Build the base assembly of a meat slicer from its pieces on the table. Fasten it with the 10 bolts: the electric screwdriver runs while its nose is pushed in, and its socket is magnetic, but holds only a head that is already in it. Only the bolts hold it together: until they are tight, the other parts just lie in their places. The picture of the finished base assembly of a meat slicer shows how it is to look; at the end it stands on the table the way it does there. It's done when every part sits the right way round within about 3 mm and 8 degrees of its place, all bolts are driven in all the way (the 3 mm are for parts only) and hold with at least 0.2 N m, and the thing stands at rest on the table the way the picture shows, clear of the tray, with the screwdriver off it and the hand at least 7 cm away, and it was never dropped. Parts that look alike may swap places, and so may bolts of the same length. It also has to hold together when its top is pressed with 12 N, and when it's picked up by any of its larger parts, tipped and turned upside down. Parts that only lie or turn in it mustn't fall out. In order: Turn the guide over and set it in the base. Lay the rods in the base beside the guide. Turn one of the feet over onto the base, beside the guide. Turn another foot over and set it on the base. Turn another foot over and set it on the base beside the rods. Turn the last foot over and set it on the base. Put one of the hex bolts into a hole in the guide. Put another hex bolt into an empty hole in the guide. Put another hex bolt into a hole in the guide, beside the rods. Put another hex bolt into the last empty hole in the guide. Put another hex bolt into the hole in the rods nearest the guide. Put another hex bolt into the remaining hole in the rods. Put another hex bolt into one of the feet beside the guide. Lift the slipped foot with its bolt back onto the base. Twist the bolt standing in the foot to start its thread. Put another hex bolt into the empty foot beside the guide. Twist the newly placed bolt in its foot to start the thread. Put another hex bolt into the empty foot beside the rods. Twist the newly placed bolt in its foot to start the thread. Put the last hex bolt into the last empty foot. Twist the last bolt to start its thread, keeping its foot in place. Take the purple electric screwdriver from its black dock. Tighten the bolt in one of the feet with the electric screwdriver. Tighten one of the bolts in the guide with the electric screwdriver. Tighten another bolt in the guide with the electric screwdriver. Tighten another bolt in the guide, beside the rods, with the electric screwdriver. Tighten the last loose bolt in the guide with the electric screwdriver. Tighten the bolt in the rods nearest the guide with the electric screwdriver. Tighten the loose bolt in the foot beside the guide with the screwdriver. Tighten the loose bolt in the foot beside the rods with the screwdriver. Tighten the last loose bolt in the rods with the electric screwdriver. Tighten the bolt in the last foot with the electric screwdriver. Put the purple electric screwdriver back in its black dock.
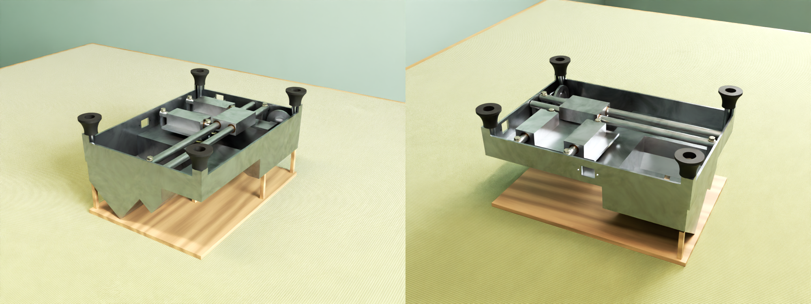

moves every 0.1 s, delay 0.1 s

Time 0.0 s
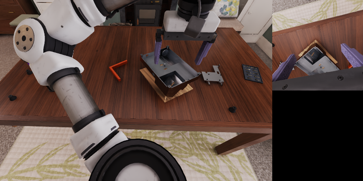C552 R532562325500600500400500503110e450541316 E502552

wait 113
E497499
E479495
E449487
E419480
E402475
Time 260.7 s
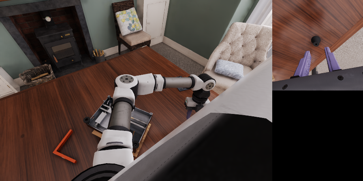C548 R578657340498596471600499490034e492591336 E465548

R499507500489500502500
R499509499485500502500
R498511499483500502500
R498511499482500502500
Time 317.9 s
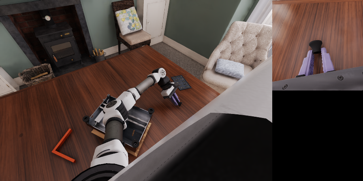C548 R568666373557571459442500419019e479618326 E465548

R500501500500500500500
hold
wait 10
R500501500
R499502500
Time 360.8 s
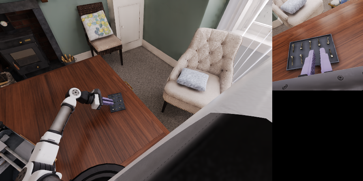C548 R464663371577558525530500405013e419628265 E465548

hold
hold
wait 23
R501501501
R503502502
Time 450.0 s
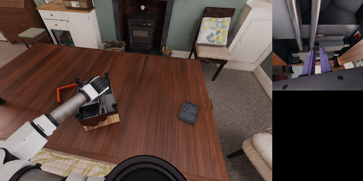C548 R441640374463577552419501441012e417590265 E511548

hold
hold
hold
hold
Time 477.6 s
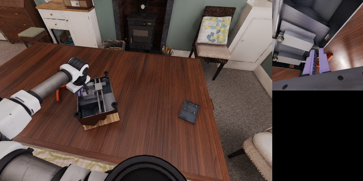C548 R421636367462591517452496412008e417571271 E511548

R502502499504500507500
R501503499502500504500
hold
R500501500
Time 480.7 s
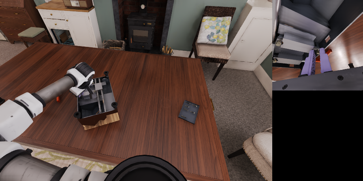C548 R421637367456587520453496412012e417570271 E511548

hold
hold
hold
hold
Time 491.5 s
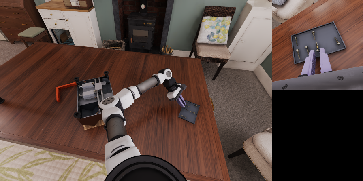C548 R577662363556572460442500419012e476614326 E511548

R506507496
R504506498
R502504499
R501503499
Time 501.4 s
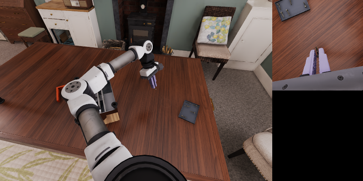C548 R522628378525594478438498422008e450582321 E511548

R456481516505501508500
R454487516506501509500
R452494515507501509500
R449500515507501509500
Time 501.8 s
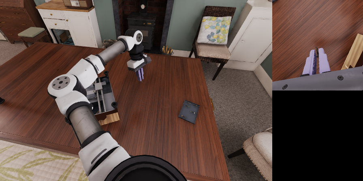C548 R503622385512598486437497423008e445575317 E511548

R449504515506501509500
R450505515506501509500
R449506516507501509500
R449505517507501509500
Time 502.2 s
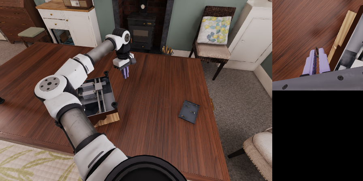C548 R478625392498600497436496424008e441572313 E511548

R448506516507501509500
R449506516507501509500
R450506515507501509500e491502491
R452506515507501509500
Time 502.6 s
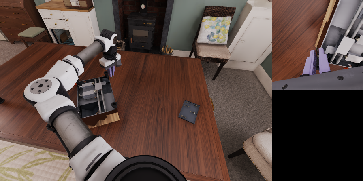C548 R459628398487599505435495424008e437572309 E511548

R454508514507501508500
R463511512506501506500
R474510509504501505500
R486508505
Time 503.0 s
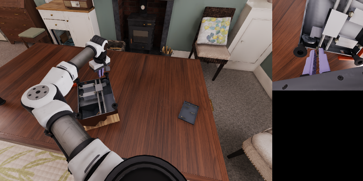C548 R443633403477597513434495425008e435575307 E511548

R495506502501500501500
hold
R500501500
hold
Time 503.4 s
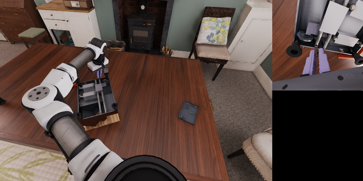C548 R441635403477596514435495425008e435576307 E511548

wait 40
R500501500
R500503500
R500505500
R499505500
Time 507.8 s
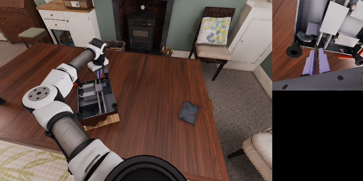C548 R441636403477596514435495425008e435576307 E511548

R499504501
R499503501501500501500
R500502501502500502500
R499501501503500503500
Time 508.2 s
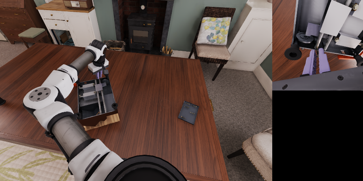C548 R441637404475596515435495425008e435577307 E511548

R499501501504500505500
R499501500506500507500
R500501500508500508500
R500502500509500509500
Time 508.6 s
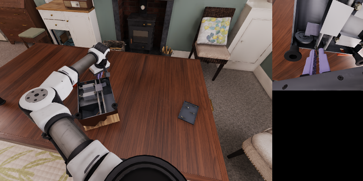C548 R441637404466591523435495424008e433576304 E511548

R501502500509500510500
R501502499509500510500
R501502499509500509500
R501502499508500508500
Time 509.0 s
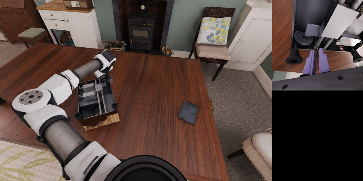C548 R442638403454582534436496424008e431575302 E511548

R501502499506500507500
R501503500503500504500
R500504500
R500503500
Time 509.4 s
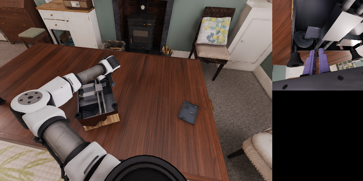C548 R442639403449577539436496423008e431575301 E511548

R500502500
hold
R500501500
hold
hold
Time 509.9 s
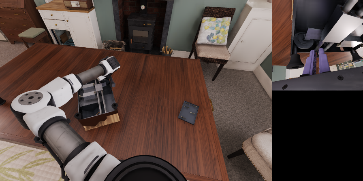C548 R442640403449577539436496423008e431576301 E511548

hold
hold
hold
hold
R500500500500500500514
R500500500500500500504
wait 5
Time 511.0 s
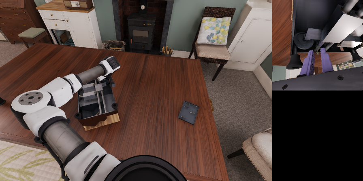C548 R442640403449577539436496423012e431576301 E511548

hold
hold
hold
hold
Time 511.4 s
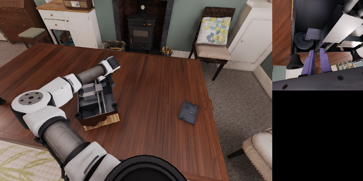C548 R442640403449577539436496423012e431576301 E511548

hold
hold
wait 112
R501498499
R502496499
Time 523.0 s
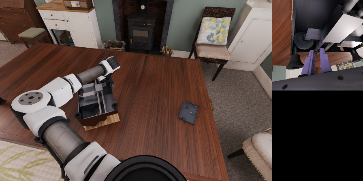C548 R442640402449577539436496423012e431575301 E511548

R502490498
R503483497
R505474496
R507468495499499499500e500486498
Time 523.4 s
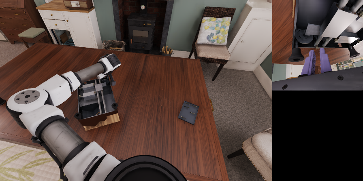C548 R444633401449577539436496423012e431571300 E511548

R517470492496498496500
R530481488492496493500
R542490484490495490500
R549497481488494488500
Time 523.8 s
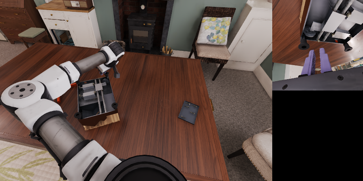C548 R456623396455585529439495421012e433566303 E511548

R551501479487493487500
R552503478487493486500e513510517
R553504478487494485500
R554504478488494485500
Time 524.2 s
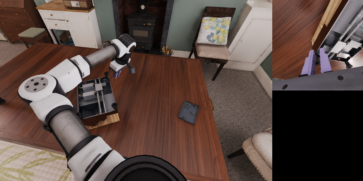C548 R478623387472595509445491417012e439569310 E511548

R554503478488494486500e513499514
R553502477488494486500
R553500478489494485500
R554502478489494484500
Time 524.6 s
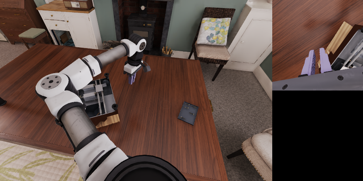C548 R500626378492599491451488414012e444573316 E511548

R553500479489495484500
R553499478490495484500
R553499478490495484500
R555499479490495484500
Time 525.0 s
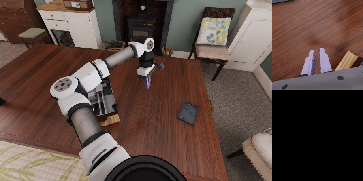C548 R526625368519595475455486412012e448581320 E511548

R556499480491495483500
R555498480491495483500
R554497480492495483500
R554497481492495483500
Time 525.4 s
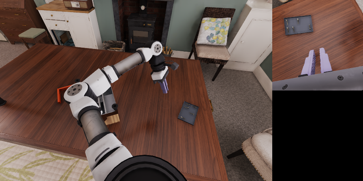C548 R547624360540585467457485411012e454591323 E511548

R548502483493496485500
R540510486494496487500
R528523491496497490500
R515537495
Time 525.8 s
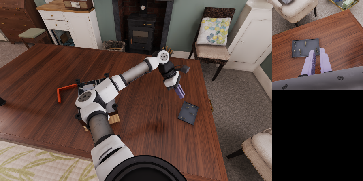C548 R564629354557573462459485410012e459603323 E511548

R505547498500499498500
R499551498
R498550499
R499547499
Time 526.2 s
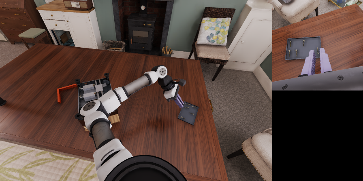C548 R565649353559572463460486410012e460614318 E511548

R500537500500500500500
R500525500
R500512500
R500504500
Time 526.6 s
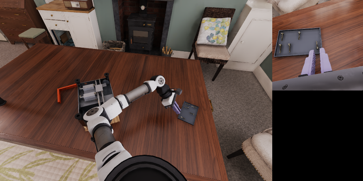C548 R565661353559572463460486410012e461619316 E511548

hold
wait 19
R501501500
R502502500
R504504498
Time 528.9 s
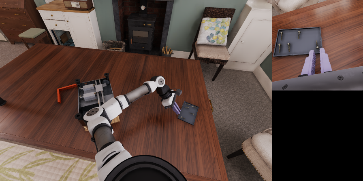C548 R565661353559572463460486410012e461619317 E511548

R509507496500501500500
R512509494
R512510493500501500500
R510510494
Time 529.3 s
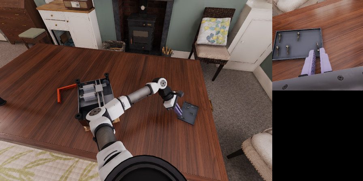C548 R569664352558572462459486410012e464620317 E511548

R507508496
R504506497
R502504498
R501503498
